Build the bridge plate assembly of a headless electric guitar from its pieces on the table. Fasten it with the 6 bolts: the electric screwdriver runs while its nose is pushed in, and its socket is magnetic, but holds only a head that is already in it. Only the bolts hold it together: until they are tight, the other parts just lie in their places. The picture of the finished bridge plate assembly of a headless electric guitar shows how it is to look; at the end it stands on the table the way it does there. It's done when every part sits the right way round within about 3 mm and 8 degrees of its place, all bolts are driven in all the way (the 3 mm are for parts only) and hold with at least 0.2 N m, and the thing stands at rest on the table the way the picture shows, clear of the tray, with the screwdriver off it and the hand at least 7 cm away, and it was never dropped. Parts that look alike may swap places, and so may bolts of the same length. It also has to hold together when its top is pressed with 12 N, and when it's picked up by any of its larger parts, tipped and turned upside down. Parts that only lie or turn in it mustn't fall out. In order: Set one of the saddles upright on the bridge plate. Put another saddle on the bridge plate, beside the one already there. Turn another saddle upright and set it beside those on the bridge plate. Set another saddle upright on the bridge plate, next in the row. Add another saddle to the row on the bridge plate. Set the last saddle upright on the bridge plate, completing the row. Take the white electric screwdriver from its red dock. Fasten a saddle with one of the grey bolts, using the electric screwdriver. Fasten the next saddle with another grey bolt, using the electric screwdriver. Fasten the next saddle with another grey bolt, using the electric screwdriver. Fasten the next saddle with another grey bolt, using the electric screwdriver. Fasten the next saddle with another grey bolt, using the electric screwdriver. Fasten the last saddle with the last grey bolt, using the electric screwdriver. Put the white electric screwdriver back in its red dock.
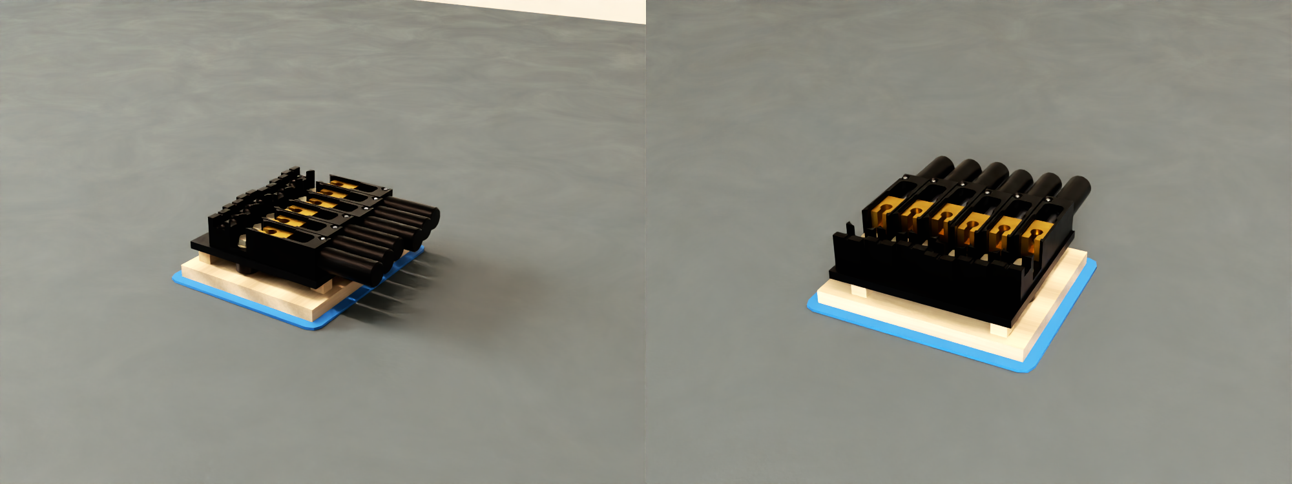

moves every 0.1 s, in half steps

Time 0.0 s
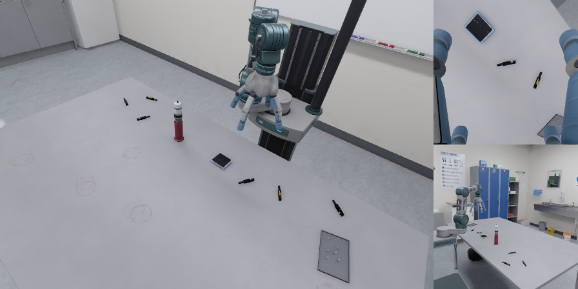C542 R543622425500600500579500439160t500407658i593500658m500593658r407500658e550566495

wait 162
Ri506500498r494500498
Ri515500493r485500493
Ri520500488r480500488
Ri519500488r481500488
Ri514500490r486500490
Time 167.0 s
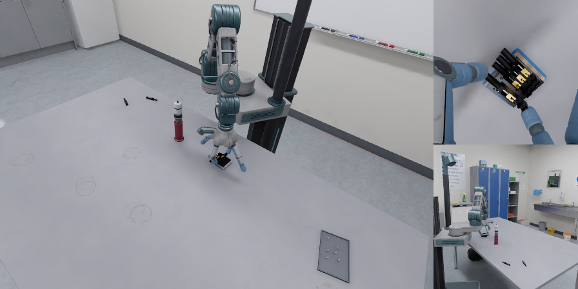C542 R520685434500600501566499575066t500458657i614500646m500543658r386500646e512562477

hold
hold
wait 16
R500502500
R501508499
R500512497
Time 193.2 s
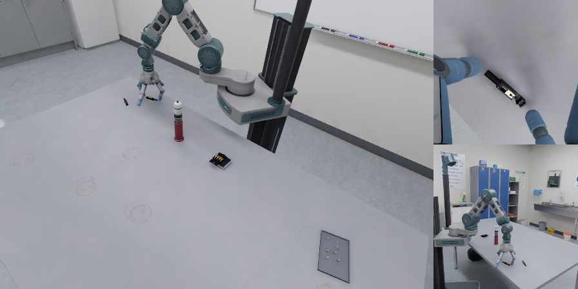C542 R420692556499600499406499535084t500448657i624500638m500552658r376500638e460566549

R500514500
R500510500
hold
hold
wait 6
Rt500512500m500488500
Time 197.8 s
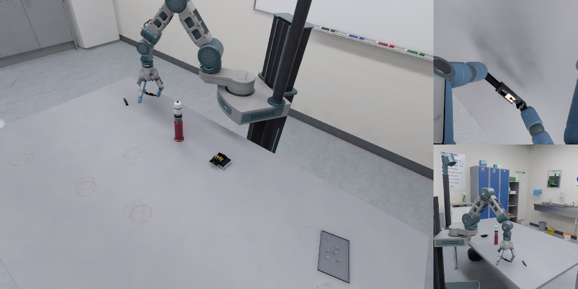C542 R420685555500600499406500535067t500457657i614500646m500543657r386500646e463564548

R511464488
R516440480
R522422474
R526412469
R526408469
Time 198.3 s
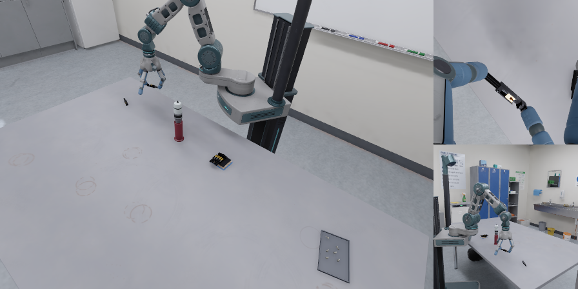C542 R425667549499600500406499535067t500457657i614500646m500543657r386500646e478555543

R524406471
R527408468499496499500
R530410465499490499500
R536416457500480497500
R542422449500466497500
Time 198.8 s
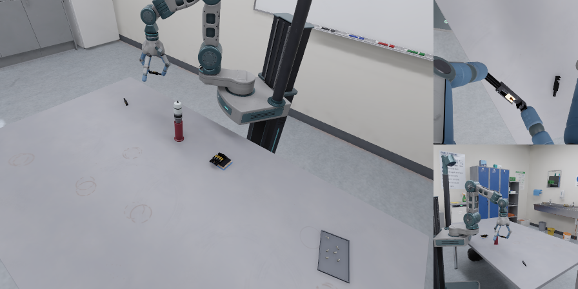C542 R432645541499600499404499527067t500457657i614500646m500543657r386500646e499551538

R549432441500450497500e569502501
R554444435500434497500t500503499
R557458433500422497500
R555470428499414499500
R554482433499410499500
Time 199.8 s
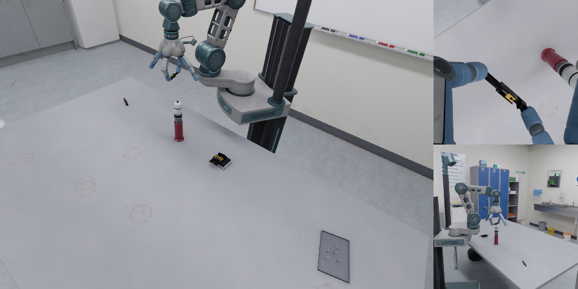C542 R462630506500600500470500405066t500457657i614500646m500543657r386500646e521555545

R548502439499412499500
R548500439500414497500
R550500440500414497500
R550500440499412499500
R550500440499412499500
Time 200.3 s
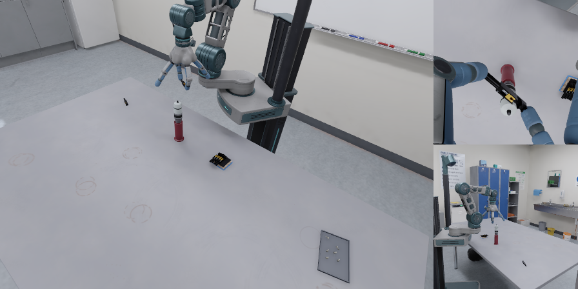C542 R475630489500600500549500413066t500457657i614500646m500543657r386500646e516556548

R549500441499412499500
R548500439499414499500
R550500440500414500500
R551502438500412500500
R551502438499412499500
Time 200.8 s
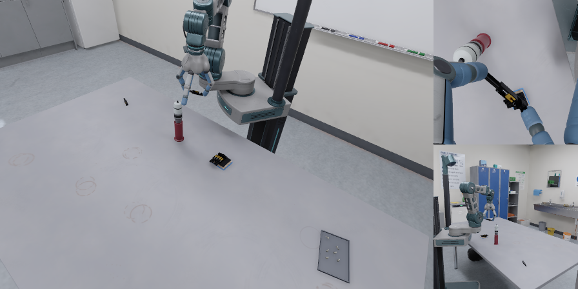C542 R489631473500600501597500477066t500457657i614500646m500543657r386500646e508554542

R550504437499414499500
R551510436499414499500
R554520433499414499500
R555532431499418499500
R554546433497426500500
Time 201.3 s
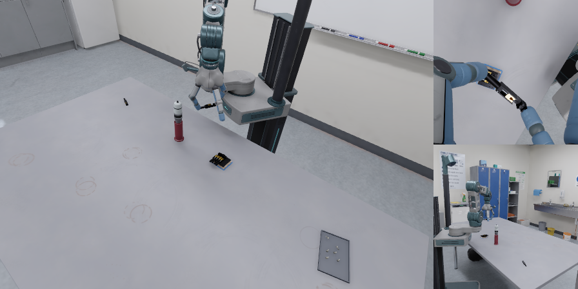C542 R503636455500600501585499553066t500457657i614500646m500543657r386500646e504551526

R551558436497440500500
R546568444499456501500
R541576453499472501500
R534584460499484499500
R528588463
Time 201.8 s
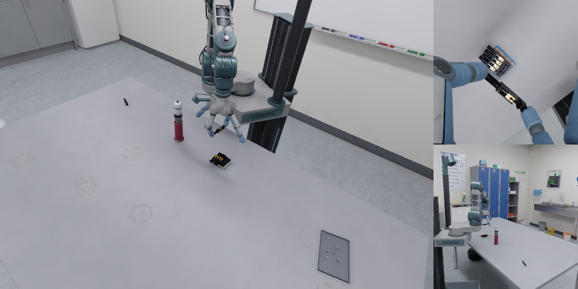C542 R514654443500600501564499577066t500457657i614500646m500543657r386500646e507552503

R526590466
R527592468
R526590469
R521586471
R516570477
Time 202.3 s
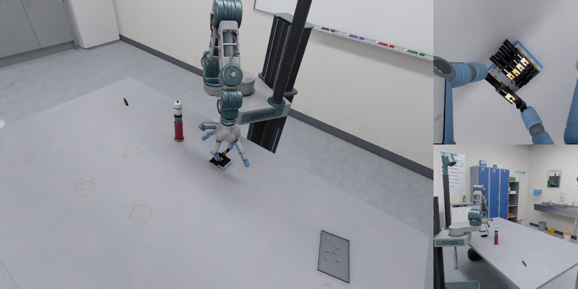C542 R522680433501600502563498577066t500457657i614500646m500543657r386500646e513558480

R508548488
R501526499
R499510501
hold
hold
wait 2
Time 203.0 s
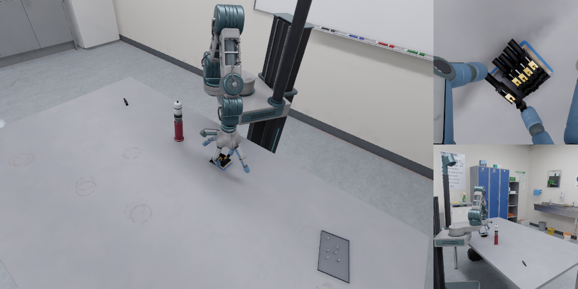C542 R522685432501600501564499577066t500457657i614500646m500543657r386500646e515562474

hold
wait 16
R499506501
R499516501500498500500
R496518502
R496512502
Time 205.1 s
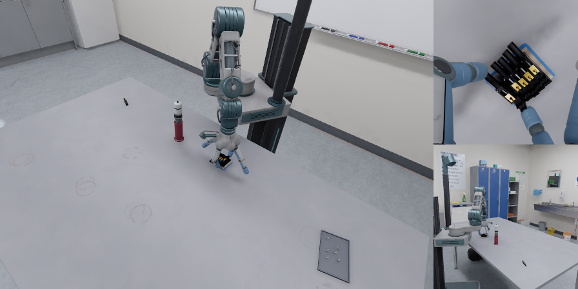C542 R522688433501600501563499577066t500457657i614500646m500543657r386500646e515563472

R494508503
R497506503
R499504501
R500504500
R500504503
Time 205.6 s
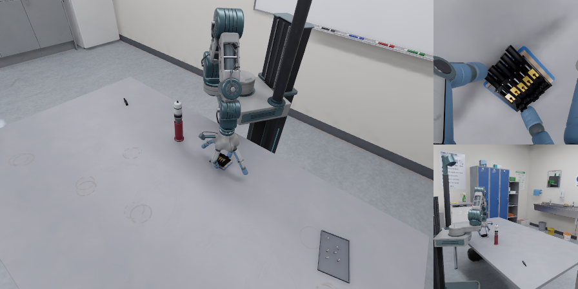C542 R521689433501600501563499577066t500457657i614500646m500543657r386500646e515564471

hold
R501502501
hold
hold
R499502501
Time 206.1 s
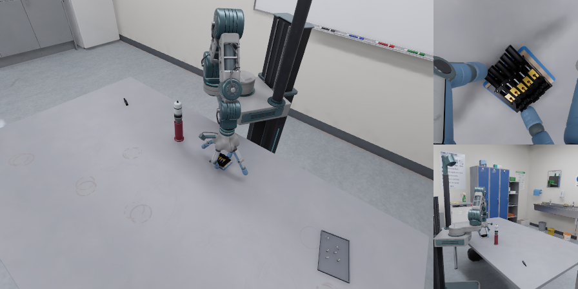C542 R521690433501600500563499577066t500457657i614500646m500542657r386500646e515564471

hold
hold
R500502500
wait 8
Rm500497499
Rt500501500m500499500
Rt500499500m500501500
Rt500497500m500503500
Rt500495500m500505500
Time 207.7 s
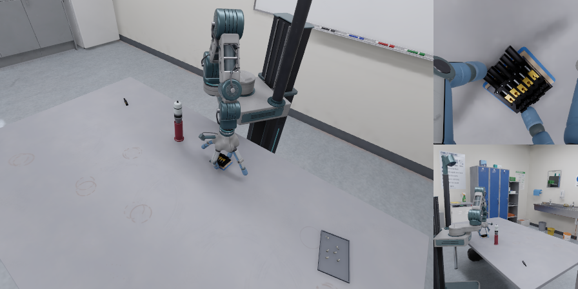C542 R521690433501600501563499577069t500455658i614500646m500544657r386500646e515564471

Rt500492500i504500497m500508500r496500497
Rt500494500i507500495r494500495
Rt500497500i508500494m500504500r493500494
Ri506500495r494500495
R500486500
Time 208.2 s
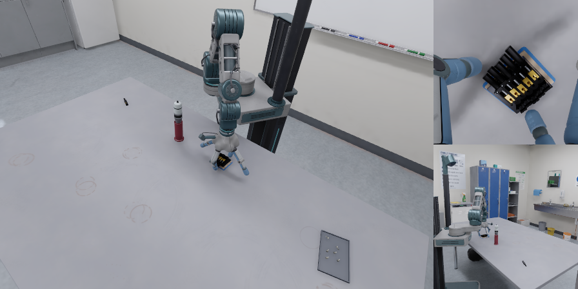C542 R521690433501600501563499577083t500448658i622500640m500551657r379500640e515564471

R500468500i502500498r497500498
R500456500
R501454501i501500499
R500468500
R500486500
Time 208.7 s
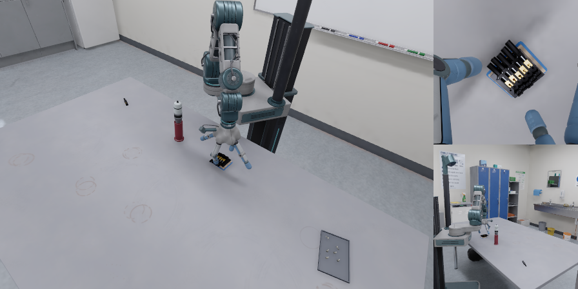C542 R521681433501600500563499577083t500448658i623500639m500551657r376500638e514559478

hold
hold
hold
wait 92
R494500500
R483498498500504500500
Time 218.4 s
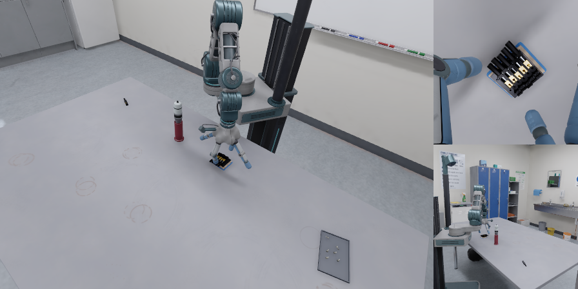C542 R521680433501600501564499577083t500448658i624500639m500551657r376500638e513559478

R464496494500508500500
R442496490500512500500
R420494486500516500500
R409492487500520500500
R402492488499520501500
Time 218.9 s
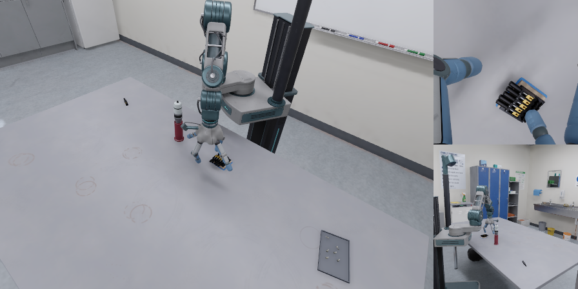C542 R502679430501600501574499568083t500448658i624500639m500551657r376500638e505560478

R402494488499520501500
R402494491500522500500
R403492493500522500500
R404492498500522500500
R401494501500524503500
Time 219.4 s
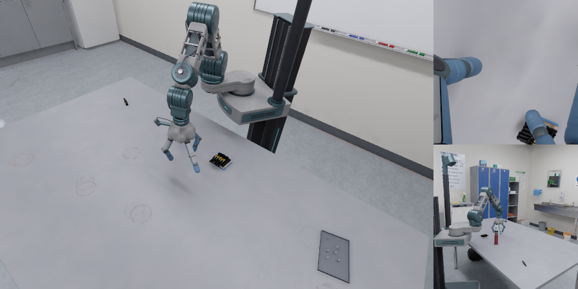C542 R475677428501600500586499551083t500448658i624500639m500551657r376500638e493563479

R401496504500524503500
R403496508499526501500
R403496517500526500500
R403496522500526500500
R406496528499528501500
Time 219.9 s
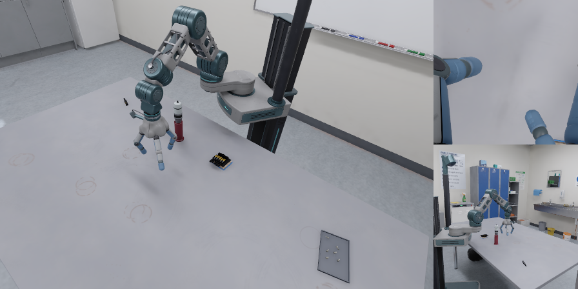C542 R449676432501600500596499530083t500448658i624500639m500551657r376500638e481568480

R409498536499530501500
R411500543500530500500
R414500549500530500500
R419500556500530500500
R426500562500530503500
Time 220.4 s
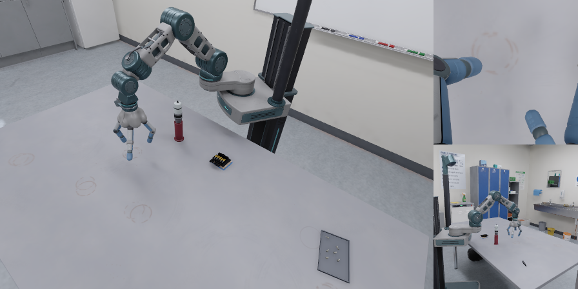C542 R426676445501600500600499502083t500448658i624500639m500551657r376500638e470571487

R432500568500530503500
R435500573500530500500
R441502579500528500500
R445504583500528500500
R451504586500528500500
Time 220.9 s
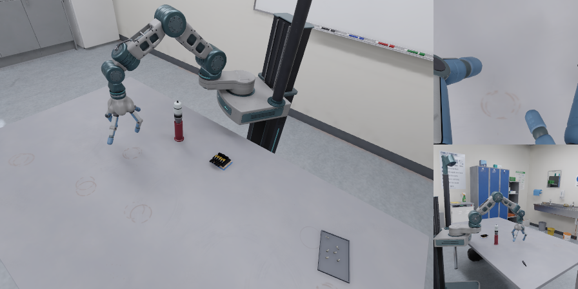C542 R410676465501600500597499475083t500448658i624500639m500551657r376500638e461572497

R457504588500528500500
R463504591501528501500
R467506592501526501500
R470506592500526500500
R470506595500526500500
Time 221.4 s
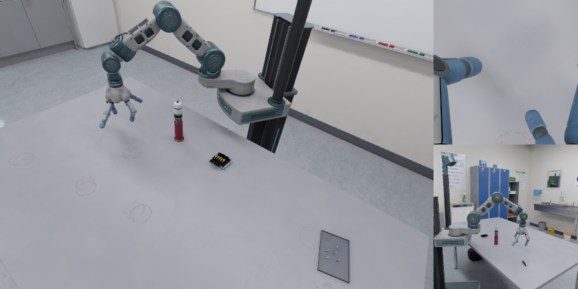C542 R401678487501600500588499453083t500448658i624500639m500551657r376500638e456572511

R471506596500524500500
R473506595500524500500
R473506592500526500500
R471508593501526501500
R471508593501526501500
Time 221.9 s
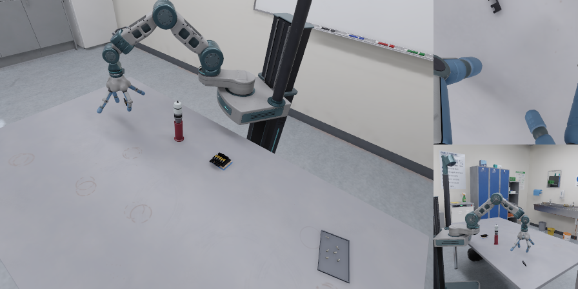C542 R393679513501600500575499434083t500448658i624500639m500551657r376500638e452574524

R471508593500524500500
R471506596500524500500
R470506595500526500500
R471506590500526500500
R474506585501524501500
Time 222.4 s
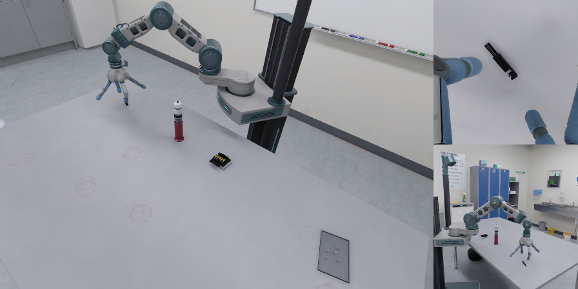C542 R385681540501600499556499417083t500448658i624500639m500551657r376500638e447579538

R479506570501518501500
R486504547501512501500
R493502526500508500500
R496500510
hold
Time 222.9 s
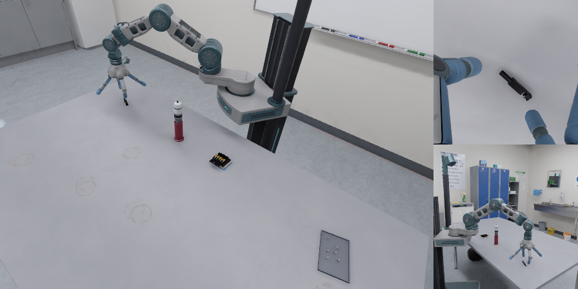C542 R382682549501600500548499412083t500448658i624500639m500551657r376500638e445583544

R500500500
hold
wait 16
R498508509
R495518523
R491530533500502500500
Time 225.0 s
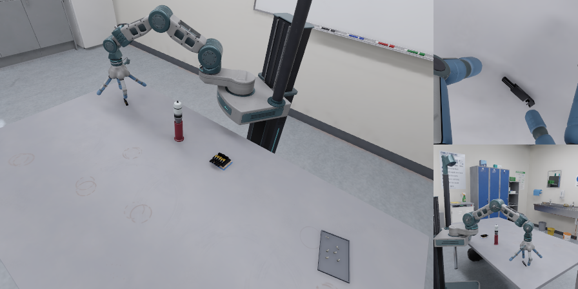C542 R381685553501600500548499412083t500448658i624500639m500551657r376500638e444584545

R490538532
R494536521
R498526511
R502514504
R507506501
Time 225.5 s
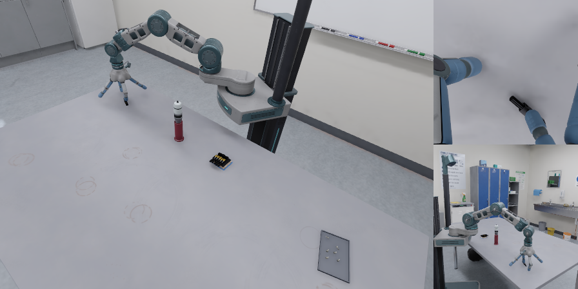C542 R380691556501600499548499412083t500448658i624500639m500551657r376500638e442590548

R512506505
R513508507
R514508508
R516510509m500502501
R513506507
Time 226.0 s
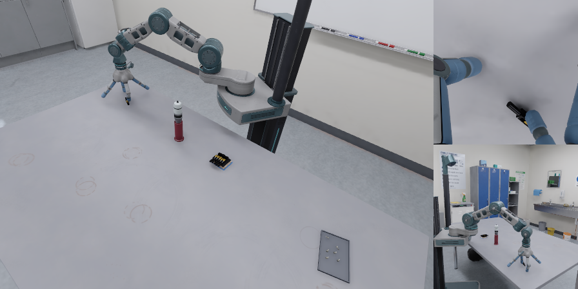C542 R383693558501600499547499412084t500448658i624500639m500552657r376500638e443588550

R513496507m500500501
R510482501m500499500
R507470493
R504468472
R506476449
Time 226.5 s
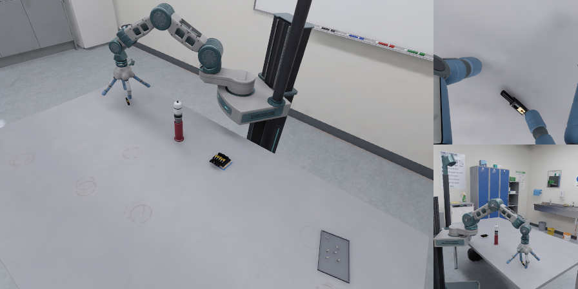C542 R386687555500600500547500412084t500448658i624500639m500551658r376500638e446583548

R506484440500500500500
R508488447
R506492464
R504498484
hold
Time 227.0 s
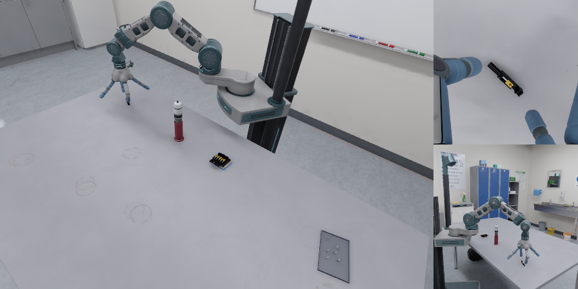C542 R387685545500600500547500412084t500448658i624500639m500551658r376500638e447579542

R500500500
hold
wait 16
R500504500
R501518501500502500500
R501530501499504499500
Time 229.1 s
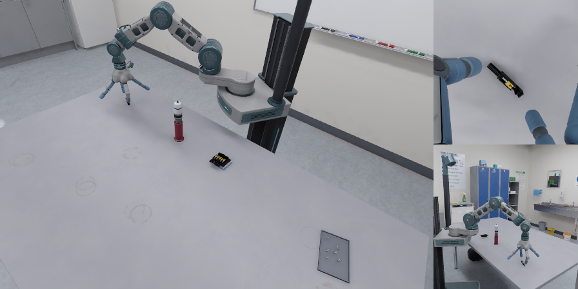C542 R387686545500600500547500412084t500448658i624500639m500551658r376500638e446580542

R501534501
R501532501
R499524501
R499514501
hold
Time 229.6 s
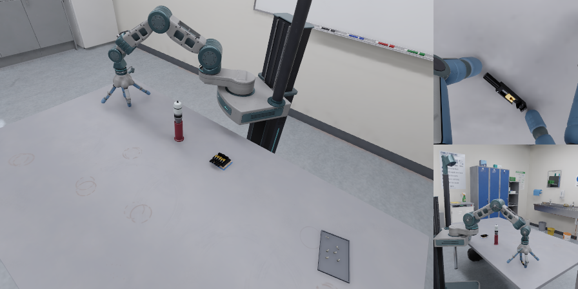C542 R387693546501600499546499411083t500449657i624500639m500551658r376500638e444584542

hold
hold
hold
Rt500499500
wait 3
R500502500t500505500m500494500
Rt500512500m500488500
Rm500488500
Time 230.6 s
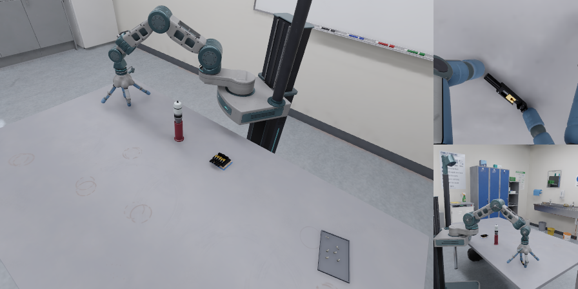C542 R387693546501600499546499411069t500455657i624500639m500544658r376500638e444584542

Rt500501500m500498500
Rt500501500i499500501m500496499r502500502
Ri497500503r503500503
Rt500503500i496500503m500495499r504500503
Ri497500503r503500503
Ri497500502r503500503
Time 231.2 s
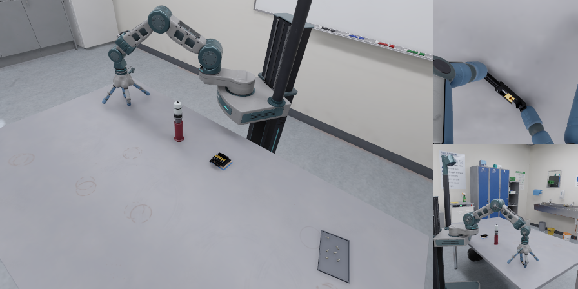C542 R387693546501600499546499411067t500456658i620500642m500542658r380500642e444584542

Ri495500504r505500504
Ri496500503r502500502
Ri496500503
R501500499r501500500
R500498497r499500499
R499494499t500503499r501500500
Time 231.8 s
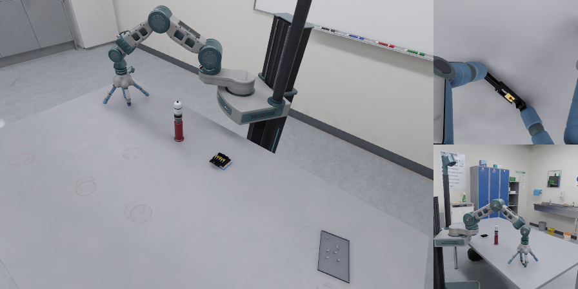C542 R387693546501600499546499411067t500456658i615500646m500542658r383500645e444584542

R500490500r503500502
R500486500501502501500t500503499r503500502
R500482500
R500478500
R501476501
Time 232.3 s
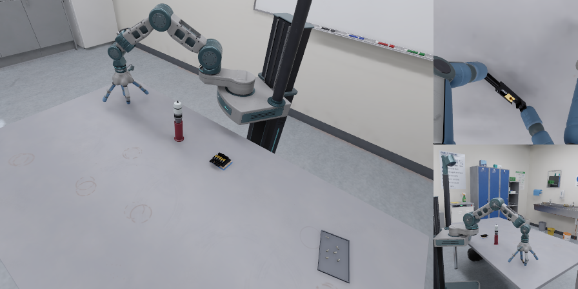C542 R387689545500600500545500411066t500457657i614500646m500542658r386500646e446582542

R500478500
R500486500
hold
R500500500
hold
hold
